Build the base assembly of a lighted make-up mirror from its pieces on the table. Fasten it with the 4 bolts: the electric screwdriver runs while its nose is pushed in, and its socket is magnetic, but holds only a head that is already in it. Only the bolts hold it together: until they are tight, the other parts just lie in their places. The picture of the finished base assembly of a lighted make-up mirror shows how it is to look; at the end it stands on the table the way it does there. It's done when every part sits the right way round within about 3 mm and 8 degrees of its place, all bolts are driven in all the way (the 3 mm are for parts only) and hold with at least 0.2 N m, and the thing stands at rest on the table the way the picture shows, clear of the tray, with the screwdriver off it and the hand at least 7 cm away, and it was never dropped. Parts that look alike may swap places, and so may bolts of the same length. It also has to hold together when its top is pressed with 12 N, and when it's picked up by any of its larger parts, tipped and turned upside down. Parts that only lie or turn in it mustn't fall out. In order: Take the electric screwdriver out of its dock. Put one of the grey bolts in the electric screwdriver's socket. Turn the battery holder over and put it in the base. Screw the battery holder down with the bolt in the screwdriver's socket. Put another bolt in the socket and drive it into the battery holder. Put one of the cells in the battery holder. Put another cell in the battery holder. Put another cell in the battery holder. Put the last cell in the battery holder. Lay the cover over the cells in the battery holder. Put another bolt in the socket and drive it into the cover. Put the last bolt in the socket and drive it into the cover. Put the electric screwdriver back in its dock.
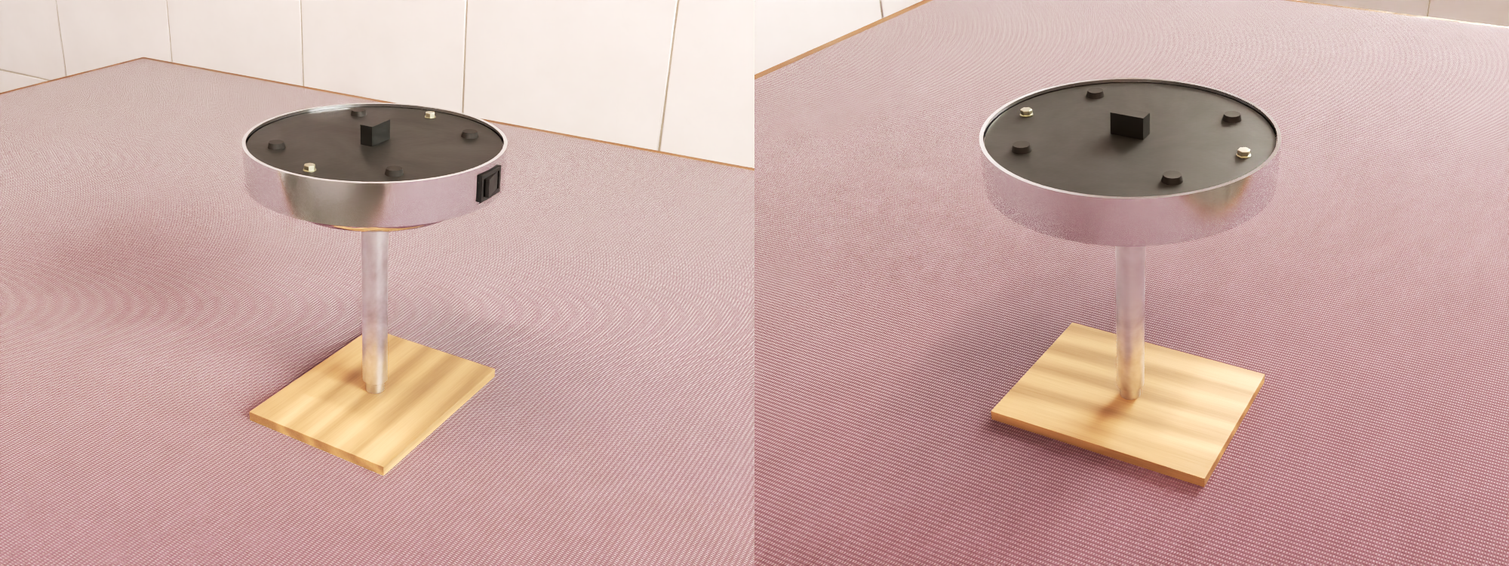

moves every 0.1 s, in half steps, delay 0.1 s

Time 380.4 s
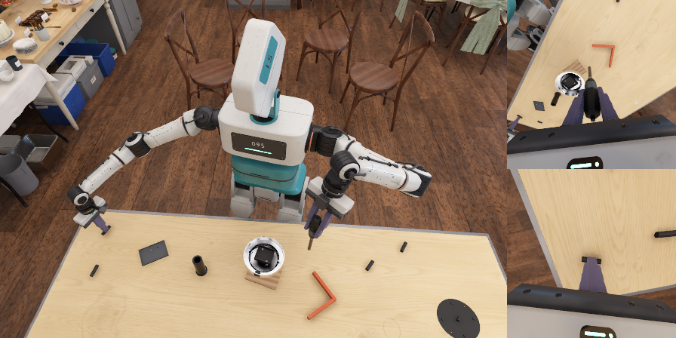C551 R325816418501600499455500411000e376734472 L541723365479595479569499428030e619700395

R483500511
R490492506
R495484503500500500537
R497486511
R497492518500500500540
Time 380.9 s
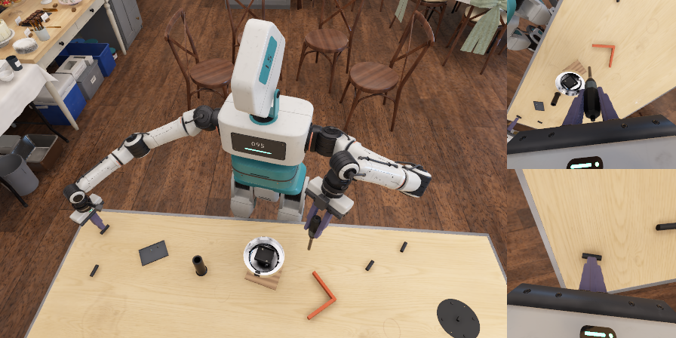C551 R321814420501600499455500411000e376733471 L541723365479596479569499428030e619700395

R497496518500500500540
R497498514500500500540
R498498508500500500537
hold
hold
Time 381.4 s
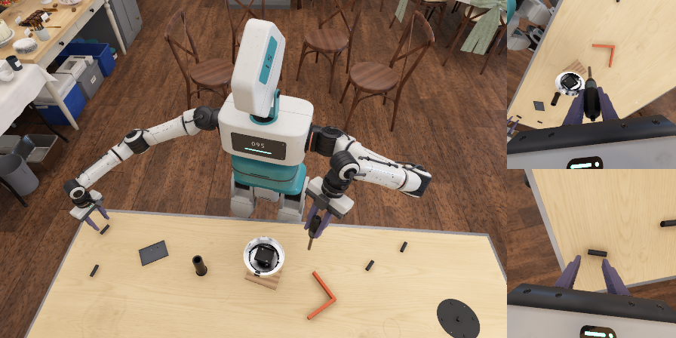C551 R321813424501600499455500411060e375732475 L541723365479596479569499428030e619700395

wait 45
R500500500500500500460
R500500500500500500460
R500500500500500500460
R500500500500500500460
R500500500500500500476
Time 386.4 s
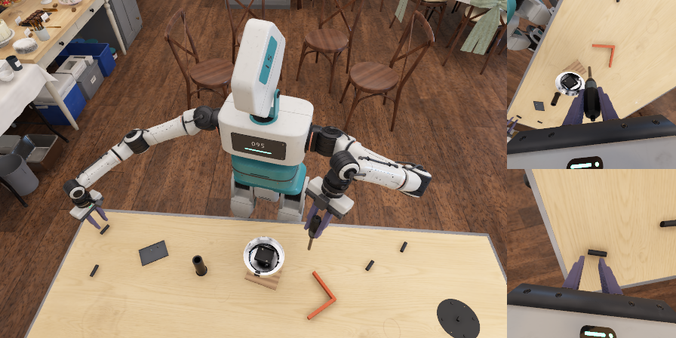C551 R321813424501600499455500411024e375732475 L541723365479596479569499428030e619700395

hold
hold
hold
R501502497
R506508487
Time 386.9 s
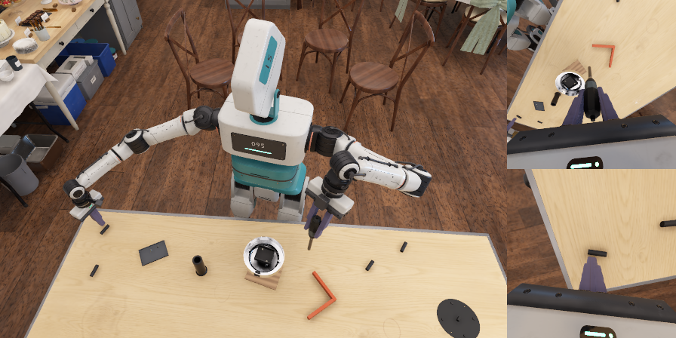C551 R321813424501600499455500411000e375732475 L541723365479596479569499428030e619700395

R513514475
R511516479
R505514490
R506508494e500496496
R510502494
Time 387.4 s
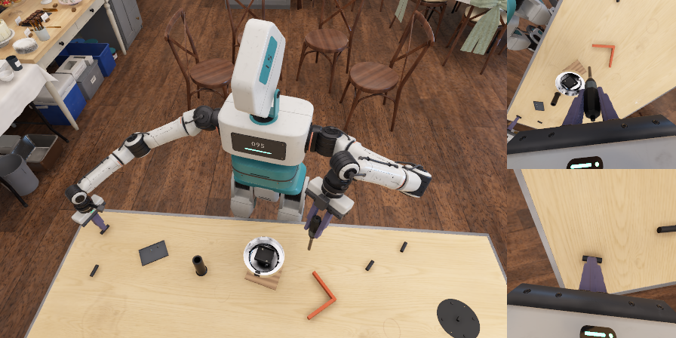C551 R323816420501600499455500411000e376734472 L541723365479596479569499428030e619700395

R506494494
R501482497500500500537
R492482510
R489492524500500500540
R486500527500500500540
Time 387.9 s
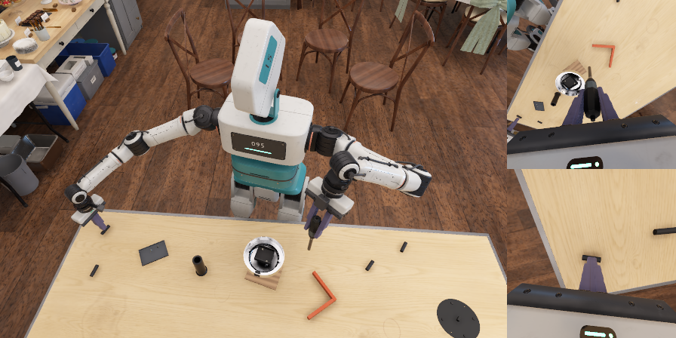C551 R323813420501600499455500411000e375732473 L541723365479596479569499428030e619699395

R488498522500500500540
R494498513500500500537
hold
hold
hold
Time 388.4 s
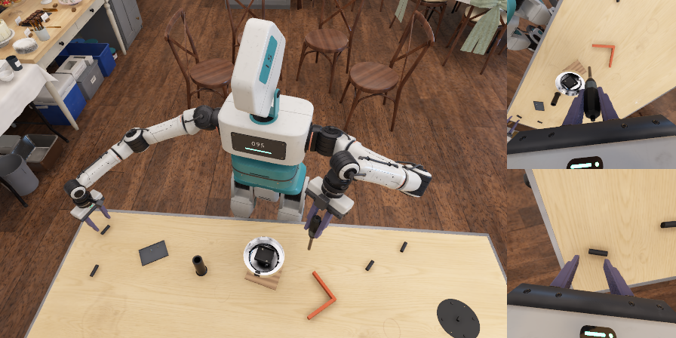C551 R321813424501600499455500411060e375731476 L541723365479596479569499428030e619699395

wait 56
R502502499501500502500
R507504489506500510500
R512504478510500520500
R515504474511500521500
R513504480510500520500
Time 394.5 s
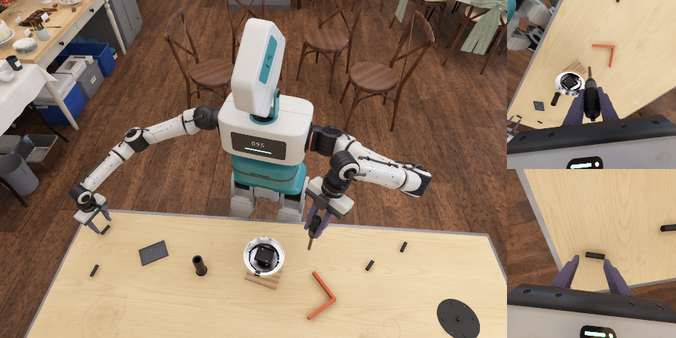C551 R323813421491599505455500411060e375731477 L541723365479596479569499428030e619699395

R508506486507500515500
R503510493504500507500
R501512497501500502500
R498512501
hold
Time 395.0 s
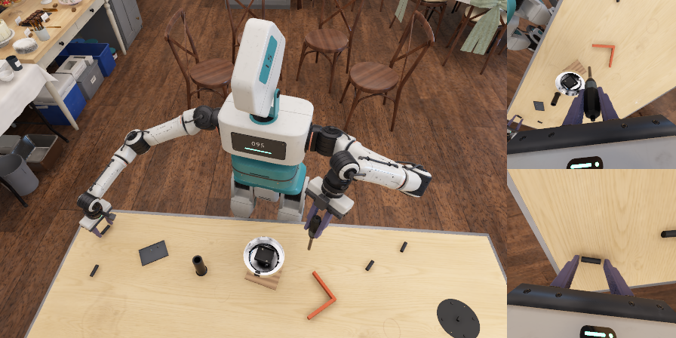C551 R324816419482598509455500411060e375733475 L541723365479596479569499428030e619699395

R500502500
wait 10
R500500500500500500497
hold
hold
hold
R500500500500500500497
